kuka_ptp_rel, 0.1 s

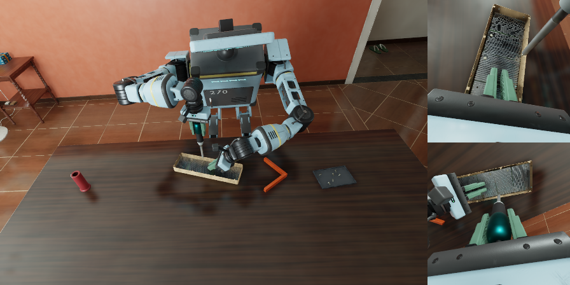R joints 137 37 -85 111 -76 98 91, 460 -140 200, 1 0 -100, -27 -96 0, 34. L joints 103 14 -79 80 -77 60 -51, 512 -101 34, -20 -68 -71, -96 27 0, 8. Torso joints 315. Base. Camera 1240 -22 887, -72 -5 -69, 0 100 -8

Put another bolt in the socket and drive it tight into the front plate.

R: PTP_REL {A1 -0.12, A2 0.08, A3 -0.05, A4 0.01, A5 -0.13, A6 -0.06, A7 -0.10}
R: GRIP(19.7)
L: GRIP(9.1)
